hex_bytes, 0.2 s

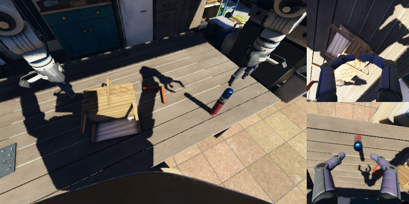R 356 388 384, 0 100 0, -87 0 -50, 65, tips 0 -41 146, 0 40 147. L -341 412 326, 0 100 0, -79 -1 61, 9, tips 0 13 130, 0 -13 130. Base. Head 0 55. Camera 663, 0 82 57, 100 0 0

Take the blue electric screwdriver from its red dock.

7FA7FC8A38008008007C8800800800800800800800800800800800800ED5800800800800800800800800800800800
